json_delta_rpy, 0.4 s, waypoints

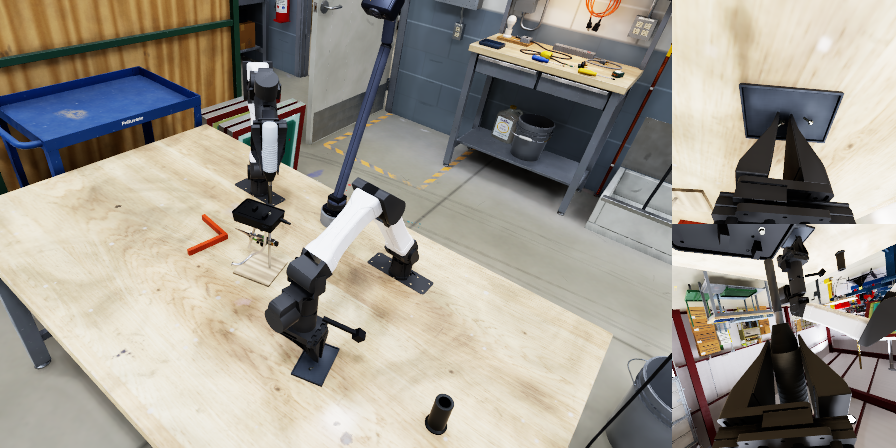R 316 11 329, 58 70 -42, -77 64 0, 36. L 464 323 16, 0 0 -100, 98 19 0, 13. Camera 1019 725 921, -65 -46 -60, -63 77 9

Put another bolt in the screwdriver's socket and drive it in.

{"right": {"position": {"x": -0.2, "y": 0.0, "z": -0.2}, "rotation": {"roll": 0.1, "pitch": 0.0, "yaw": 0.0}, "grip": 0.34}, "left": {"position": {"x": -0.2, "y": -6.1, "z": 14.5}, "rotation": {"roll": 0.0, "pitch": -0.4, "yaw": -11.0}}}
